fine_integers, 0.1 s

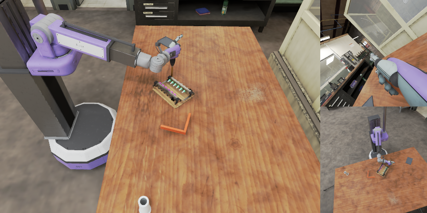R 701 63 990, -13 99 -8, 99 14 1, 0, tips 64 95 80, 22 31 63, 5 28 64, -11 29 67, -28 37 72. Base. Camera 653 -1021 1655, -1 66 -75, 100 2 0
70088,6333,99011,-11538,-13412,-10845,0,6424,9536,7970,2210,3062,6251,522,2778,6361,-1100,2911,6745,-2755,3675,7243,0,0,0

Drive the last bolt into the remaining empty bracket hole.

70186,6372,98797,-11582,-13456,-10817,0,6358,9600,7928,2167,3195,5989,510,3038,5687,-1155,3033,6154,-2761,3596,6918,3,23,0
